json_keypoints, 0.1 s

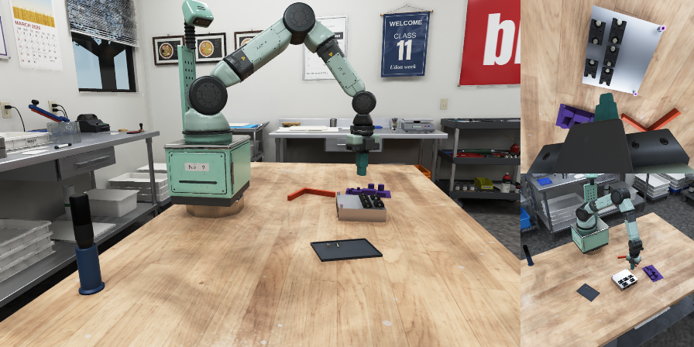R 482 87 124, 0 0 -100, -89 -45 0, 0. Camera 391 -1065 372, -21 95 -22, 98 21 -2
{"arm": {"points": [482.1, 86.5, 244.3, 491.4, 91.0, 124.3, 473.5, 82.1, 124.3]}}

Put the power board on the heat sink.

{"arm": {"points": [484.2, 91.7, 254.6, 493.4, 96.6, 134.6, 475.7, 87.0, 134.6]}}
